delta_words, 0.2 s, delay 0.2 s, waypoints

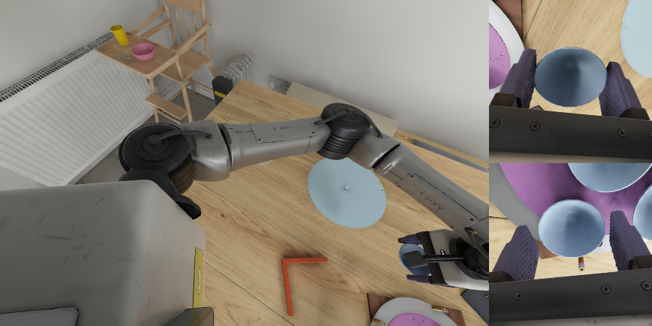R 376 573 -253, 5 99 16, 97 -1 -24, 76. L 388 481 22, -15 99 2, 15 1 99, 66. Base. Camera 632, 0 87 50, 100 0 0

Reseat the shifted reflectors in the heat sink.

R left 8 up 23 near 12 tipaway 0 L right 18 down 14 near 40 cw 28 tipright 2 close 11
